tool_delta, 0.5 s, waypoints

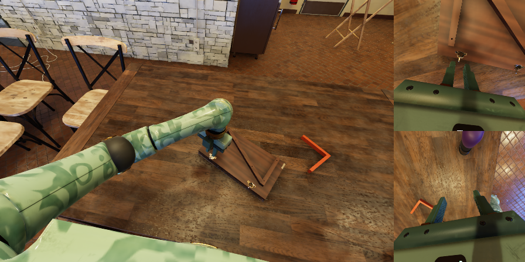R 633 410 82, -2 100 1, -4 1 -100, 62. L 56 547 321, -2 100 -1, 75 1 -66, 20. Base. Camera 1395, 0 79 61, 100 0 0

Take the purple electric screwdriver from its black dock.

R592541466499501434500 L500500500 B500500500
